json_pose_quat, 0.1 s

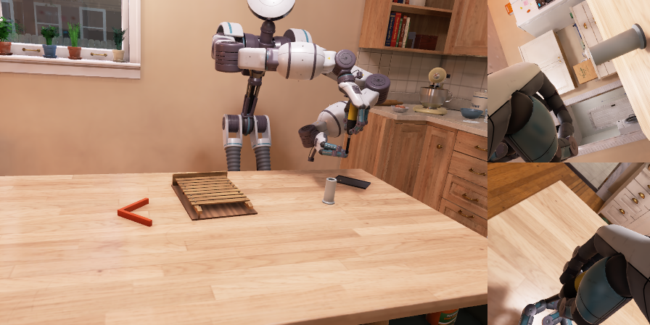R 778 133 273, -12 -6 -99, 98 16 -13, 21, tips 21 39 152, 33 79 154, 9 81 154. L 783 135 166, 77 64 -7, -64 75 -18, 0, tips 25 -50 133, 28 -65 135, 9 -56 82. Base. Camera 2050 -702 539, -91 30 -29, 29 96 8
{"right": {"position": [0.778, 0.133, 0.273], "rotation": [0.026, -0.645, -0.761, 0.065], "gripper": 0.021, "thumb": [0.021, 0.039, 0.152], "index": [0.033, 0.079, 0.154], "middle": [0.009, 0.081, 0.154]}, "left": {"position": [0.783, 0.135, 0.166], "rotation": [0.660, -0.310, 0.663, 0.172], "gripper": 0.000, "thumb": [0.025, -0.050, 0.133], "index": [0.028, -0.065, 0.135], "middle": [0.009, -0.056, 0.082]}, "base": [0.000, 0.000, 0.000]}

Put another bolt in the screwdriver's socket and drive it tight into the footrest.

{"right": {"position": [0.777, 0.132, 0.273], "gripper": 0.006, "thumb": [0.022, 0.062, 0.144], "index": [0.032, 0.073, 0.153], "middle": [0.009, 0.068, 0.148]}, "left": {"position": [0.782, 0.135, 0.167], "rotation": [0.659, -0.310, 0.663, 0.172], "thumb": [0.024, -0.052, 0.132], "index": [0.028, -0.063, 0.134], "middle": [0.009, -0.055, 0.083]}}
